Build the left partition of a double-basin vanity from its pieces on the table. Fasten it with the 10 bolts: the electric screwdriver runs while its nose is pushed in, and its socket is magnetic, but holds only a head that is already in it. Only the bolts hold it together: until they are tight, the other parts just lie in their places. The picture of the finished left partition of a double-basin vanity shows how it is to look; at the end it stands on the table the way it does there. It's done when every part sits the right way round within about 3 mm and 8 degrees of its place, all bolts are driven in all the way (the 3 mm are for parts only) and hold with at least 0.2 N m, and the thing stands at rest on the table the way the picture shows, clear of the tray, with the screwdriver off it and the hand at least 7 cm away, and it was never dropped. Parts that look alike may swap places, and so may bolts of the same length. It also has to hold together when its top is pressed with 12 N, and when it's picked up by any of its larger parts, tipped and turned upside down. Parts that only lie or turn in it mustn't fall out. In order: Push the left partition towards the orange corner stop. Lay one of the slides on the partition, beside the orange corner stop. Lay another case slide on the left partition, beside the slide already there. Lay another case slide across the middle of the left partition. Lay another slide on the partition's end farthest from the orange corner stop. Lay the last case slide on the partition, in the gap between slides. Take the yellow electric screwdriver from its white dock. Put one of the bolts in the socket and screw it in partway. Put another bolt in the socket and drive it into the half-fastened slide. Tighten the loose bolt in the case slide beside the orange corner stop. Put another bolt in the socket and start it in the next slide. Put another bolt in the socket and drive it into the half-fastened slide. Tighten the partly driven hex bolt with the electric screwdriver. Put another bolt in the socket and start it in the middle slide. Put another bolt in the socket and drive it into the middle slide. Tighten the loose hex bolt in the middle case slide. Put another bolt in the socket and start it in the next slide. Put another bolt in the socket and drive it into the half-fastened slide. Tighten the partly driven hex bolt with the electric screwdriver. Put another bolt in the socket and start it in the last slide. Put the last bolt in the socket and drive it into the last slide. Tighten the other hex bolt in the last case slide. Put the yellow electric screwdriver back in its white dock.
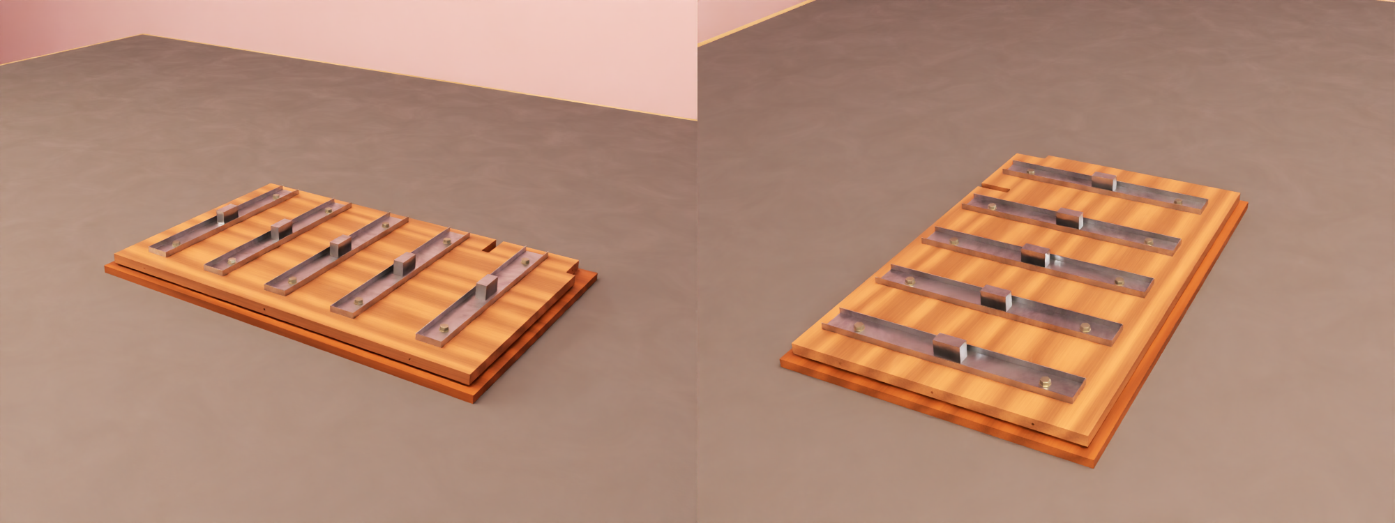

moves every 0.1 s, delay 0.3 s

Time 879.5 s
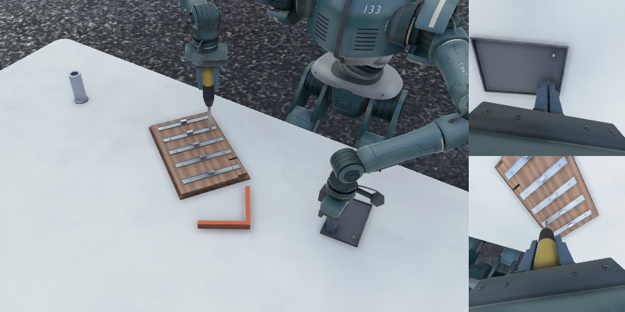C544 R483691522501600501400501499033e462643593 L563732429500600500443500418002e634656445

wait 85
R500497499 L500498500
R500495499 L500494501
R501490499 L499486502501504501500
R502484499 L498478504503510502500
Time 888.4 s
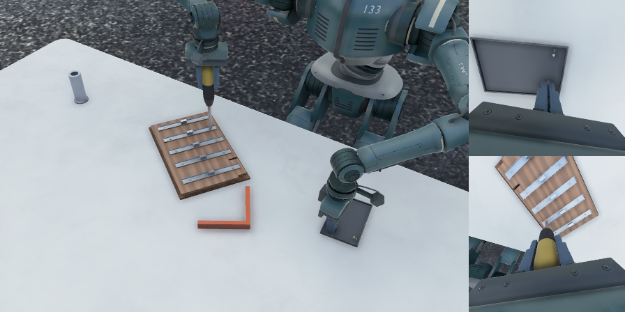C544 R483691522501600501400501499033e462643594 L563732429500600500443500418002e634656445

R506481495 L494476509505520505500
R513481489 L490480515508530508500
R518484484e499488476 L488486519509538511500
R520487481 L487490520509540513500
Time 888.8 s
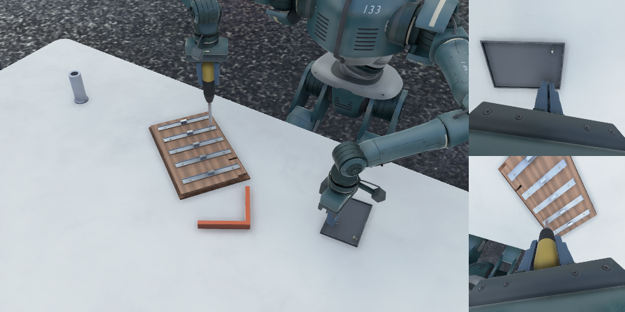C544 R484686522501600501400501499033e462642593 L562726431498600503436501424002e635654445

R521489481500501500500 L486492520508540515500
R522491482 L486493521507540517500
R522492481 L486492520506539520500
R522493481500501500500e505491473 L487493520505538522500
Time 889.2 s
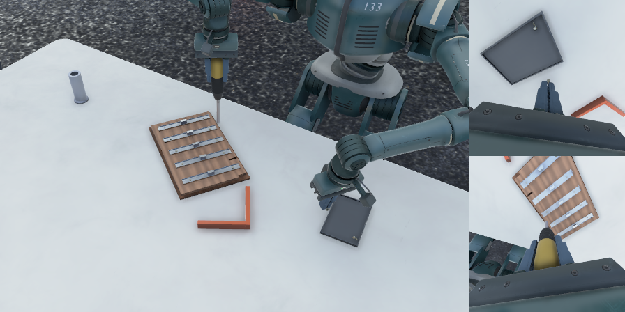C544 R491680515501600501400501499033e462638584 L558720438488597519406494467002e637653445

R522494480 L487494519503538523500
R523493480 L487495519502537525500
R523493479 L486495520501535527500
R523493479499501500500 L487496520500534528500
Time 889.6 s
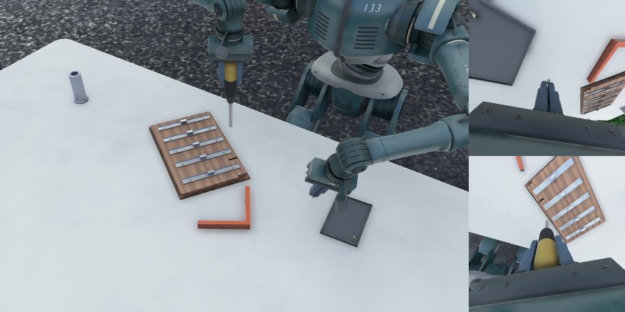C544 R500677507501600502400501501033e463635572 L552717447476590536407468520002e637659445

R523493480 L487496520499533529500
R522493481500501500500 L487498519498532531500
R522494481500501500500 L487500519497530533500
R523493481 L488500519496528534500
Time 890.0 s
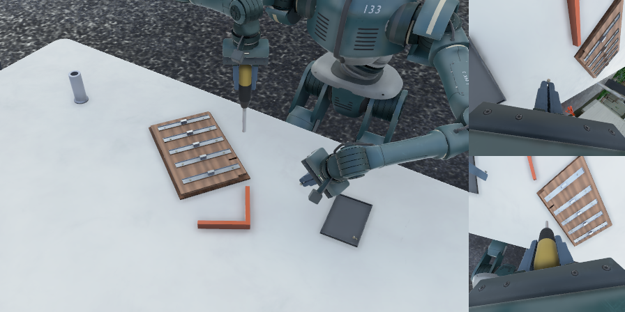C544 R510675498500600501400500502033e467632560 L547715454466579551446439558002e637666447

R523493481 L488500520496526535500
R523493481500501500500 L488501519495525536500
R521496482 L488502518494523538500
R518499484e513494483 L487501518494521539500
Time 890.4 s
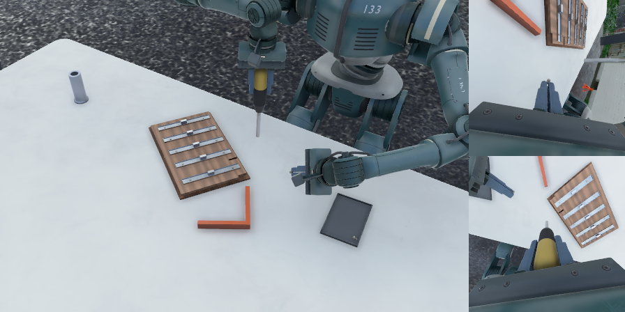C544 R519672491500600501400500503033e472629549 L541716462457564564507431572002e636675450

R511503490 L487502518493518539500
R505504495 L487503519492516539500
R501504499 L487503520493513535500
L487501521494510528500
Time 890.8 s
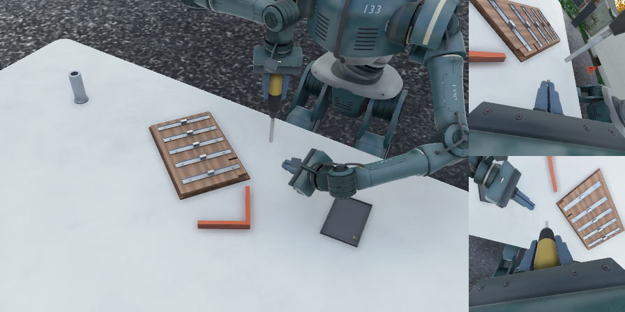C544 R527672483500600502400500504033e478627540 L536716469451544575561457566002e633685454

L488501519496506518500
L491500514498502508500
L495500508
L498500504
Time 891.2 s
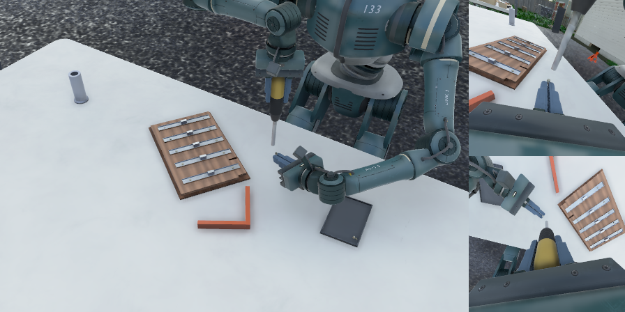C544 R528673483500600502400500504033e479627538 L530717478448529580583496556002e629694461

L500500501500500500500
L500500500
hold
hold
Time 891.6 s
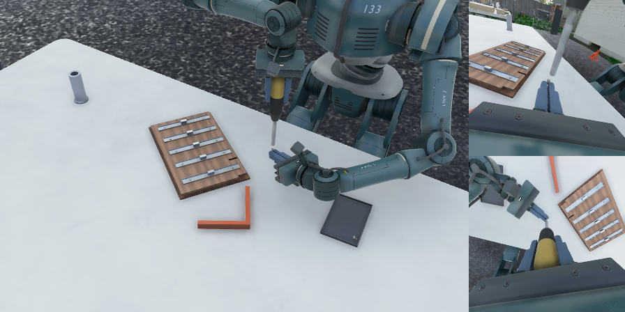C544 R528673483500600502400500504033e479627538 L528717481447527580584500555002e627696462

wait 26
R500501499
R499502498
R500503497
R500503497
R500503498
R500503500
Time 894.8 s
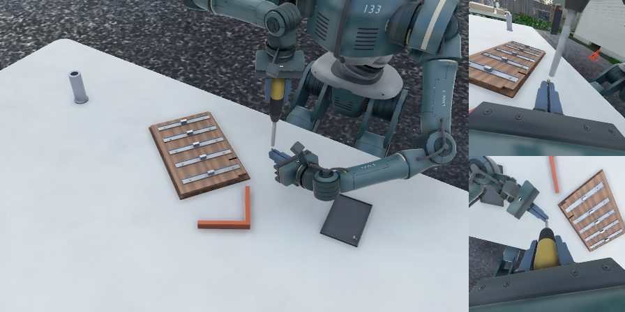C544 R528674482500600502400500504033e479628538 L528717481447527580584500555002e627696462

R501502500
R500502500500499500500
R500501500500492500500
R499500500500482500500 L500499500
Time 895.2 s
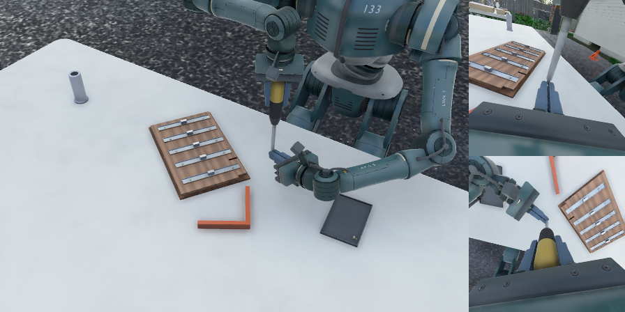C544 R528675482500600502400500504033e479629538 L528717481447527580584500555002e627696462

R500500500499466500500
R500500500499452500500
R500500499500445500500
R500499499500444500500
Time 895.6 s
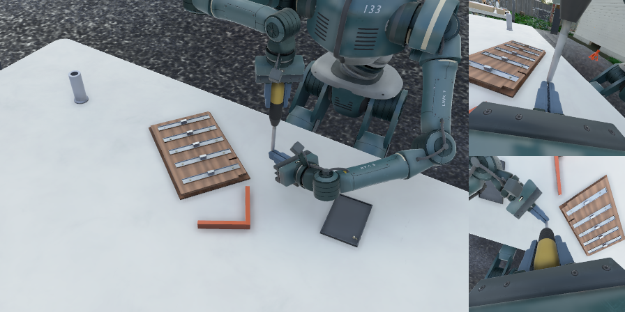C544 R528676482500600502400500491033e479630537 L528718481447528580584500555002e627696462

R500500499500444499500
R500500500500451499500
R500500500500486499500
R501500500500524500500
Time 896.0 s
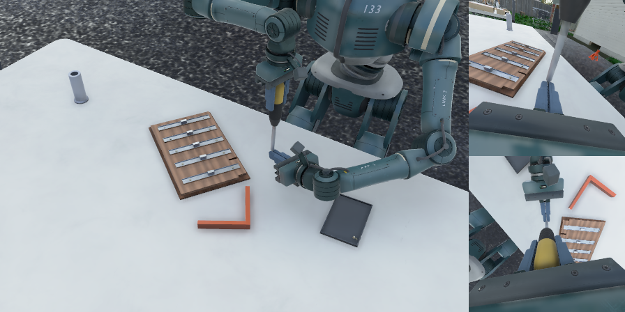C544 R527676481499600501432501427033e479632536 L528718481447527580584500555001e627695462

R501500501500544500500e500493503
R501500501499548500500 Le501498498
R500499501499549499500
R500499500500549499500
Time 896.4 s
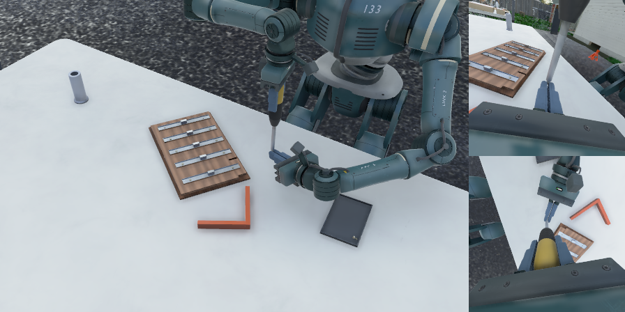C544 R527676481499600501451501413033e479634536 L528718481447527580584500555002e627696462

R500501500500547500500
R501501500500542500500
R501499500500526500500
hold
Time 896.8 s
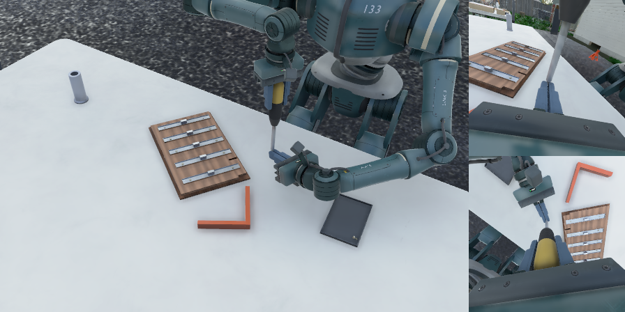C544 R527676481500600501406501465033e479630537 L528717481447527580584500555002e627695462

R500499500
hold
hold
hold
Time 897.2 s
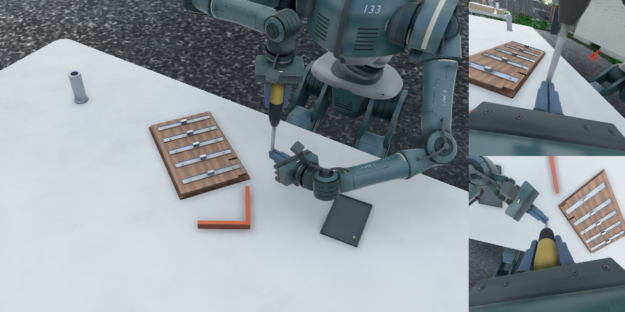C544 R528676482500600502400500504033e479629537 L528717481447527580584500555001e627695462

hold
hold
hold
hold
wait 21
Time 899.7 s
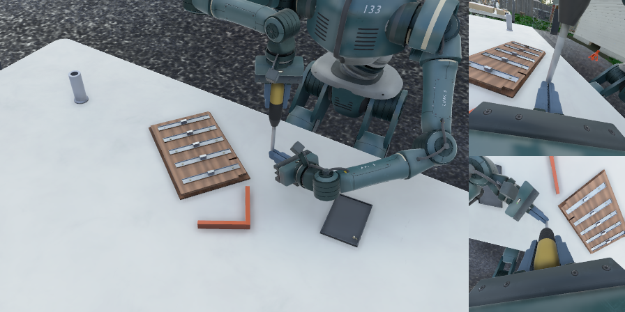C544 R528676482500600502400500504033e479629538 L528717481447527580584500555001e627695462

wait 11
L500500500500500500514
L500500500500500500511
hold
hold
R500498501 L501500499
R498496502 L503499496
R494495507 L507498490499500499500
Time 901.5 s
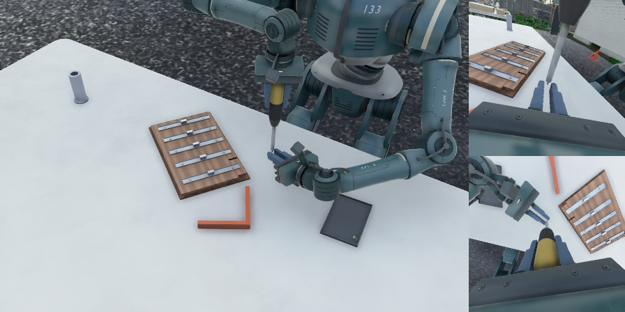C544 R528676482500600502400500504033e479629538 L528717481447527580584500555012e627695462

R487497515 L513497481497500497500
R479499523 L519498473494499493500
R472501529500501500500 L525501467489498487500
R469502533 L529504463485497482503
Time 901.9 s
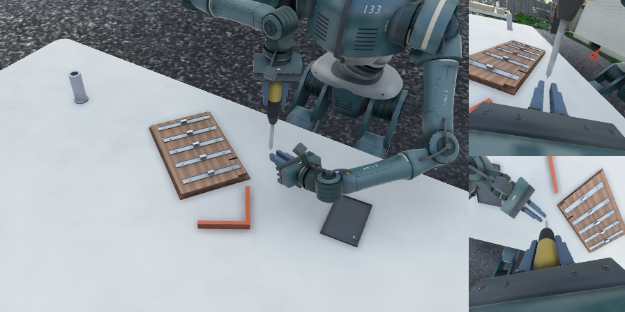C544 R526675484500600501400500504033e478629539 L530717478448528580584499555012e628694461

R467503535 L532506461482496480500
R467502536 L533507461481495480496
R466503536 L532507461481494480500
R467503536e489506549 L532506461480493480500
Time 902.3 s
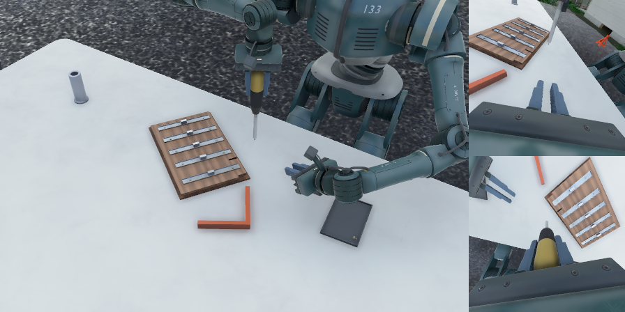C544 R514676496500600501400500504033e470631552 L541718464453551572581492559015e635686455

R468503536 L531505461480493480500
R469502535 L532504460480493481500
R468502534 L532504459479492482500
R467503534 L533504459479492483500
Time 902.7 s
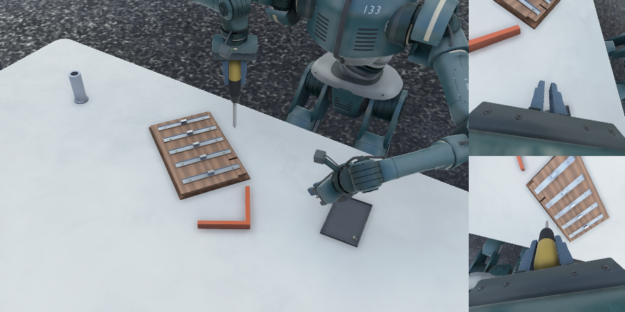C544 R500678511501600501400501504033e463635572 L555720447466580549572488569011e641675450

R468504535 L533504459479491483500
R470506534 L530506463480492485500
R475510528 L524514472484494489500
R482513520 L515519482489496493500
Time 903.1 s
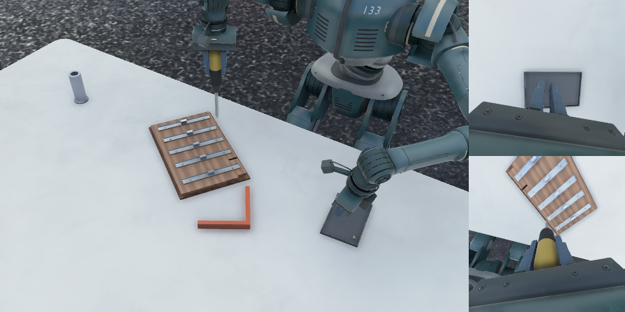C544 R487679525501600501400501504033e462639592 L569721430486597520560492579011e645667448

R491512510 L507518491
R498509504 L502512496
hold
L500502500
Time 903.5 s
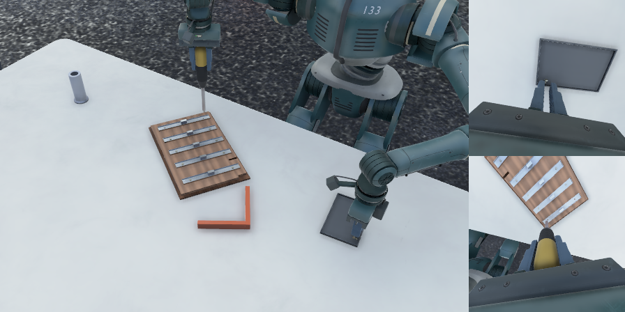C544 R478684536501600501400501504033e465643607 L577727420499600499553501585011e647665447

R500499500
hold
hold
hold
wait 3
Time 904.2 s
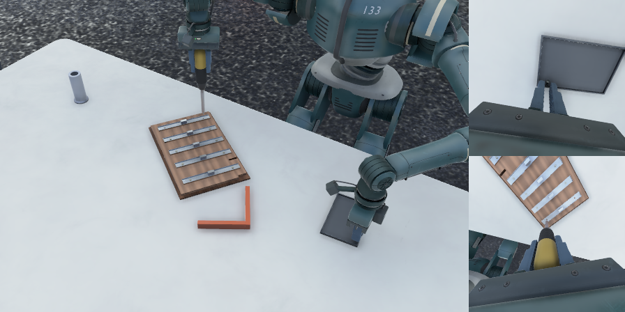C544 R477686536501600501400501504033e466644609 L577729419499600499553501585011e647666448

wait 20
R500500500
R500502499
R500504498
R500505498
R500505499
R500505499
R500504499
